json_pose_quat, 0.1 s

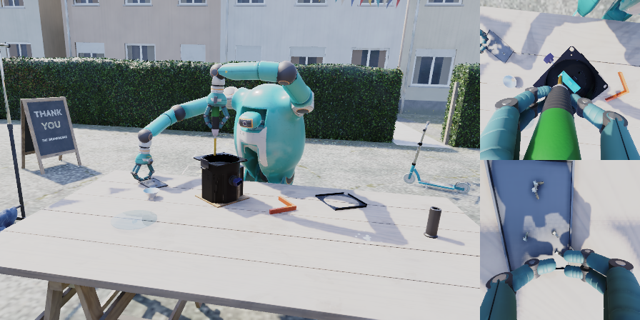R 551 -382 15, 10 -2 -99, 99 -7 10, 10, tips 0 -14 129, 12 13 131, -12 13 130. L 415 14 342, 1 -3 -100, -54 84 -4, 26, tips 0 22 144, 12 -21 146, -12 -22 146. Base. Camera 1514 1064 587, -75 -61 -26, -64 77 3
{"right": {"position": [0.551, -0.382, 0.015], "rotation": [0.041, 0.730, 0.681, 0.031], "gripper": 0.010, "thumb": [0.000, -0.014, 0.129], "index": [0.012, 0.013, 0.131], "middle": [-0.012, 0.013, 0.130]}, "left": {"position": [0.415, 0.014, 0.342], "rotation": [0.002, -0.284, 0.959, -0.019], "gripper": 0.026, "thumb": [0.000, 0.022, 0.144], "index": [0.012, -0.021, 0.146], "middle": [-0.012, -0.022, 0.146]}, "base": [0.000, 0.000, 0.000]}

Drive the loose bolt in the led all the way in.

{"right": {"rotation": [0.042, 0.730, 0.681, 0.031], "middle": [-0.012, 0.013, 0.131]}, "left": {"position": [0.415, 0.014, 0.324], "rotation": [0.002, -0.283, 0.959, -0.019], "gripper": 0.012, "thumb": [0.000, 0.003, 0.137], "index": [0.012, -0.006, 0.141], "middle": [-0.012, -0.005, 0.140]}}
